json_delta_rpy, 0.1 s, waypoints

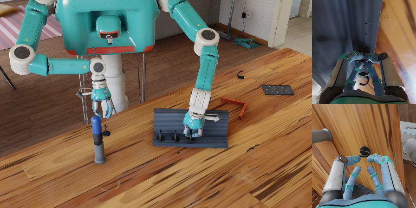R 362 -48 842, 30 5 -95, -77 60 -22, 27, tips 0 -20 123, 20 0 123, 0 20 123, -20 0 123. L 504 304 820, -30 -5 -95, 77 58 -27, 10, tips 0 13 122, 14 0 123, 0 -10 122, -10 0 123. Base. Camera 1631 11 1702, -83 11 -54, 13 99 0

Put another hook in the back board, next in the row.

{"right": {"position": {"x": 0.1, "y": 0.3, "z": 0.8}, "rotation": {"roll": 0.2, "pitch": 0.1, "yaw": 0.0}, "thumb": {"thumb_x": 0.0, "thumb_y": -0.2, "thumb_z": -0.3}, "index": {"index_x": 0.5, "index_y": 0.0, "index_z": -0.5}, "ring": {"ring_x": -0.2, "ring_y": 0.0, "ring_z": -0.5}}, "left": {"position": {"x": 0.6, "y": -0.4, "z": -3.5}, "rotation": {"roll": 0.0, "pitch": 0.0, "yaw": -0.2}, "grip": 0.00, "thumb": {"thumb_x": 0.0, "thumb_y": -3.6, "thumb_z": -1.7}, "index": {"index_x": -5.3, "index_y": 1.0, "index_z": -2.4}, "middle": {"middle_x": 1.0, "middle_y": 4.0, "middle_z": -2.0}, "ring": {"ring_x": 3.0, "ring_y": 0.0, "ring_z": -1.2}}, "base": {"forward": -1.1, "left": 0.0, "turn_left": 0.0}}
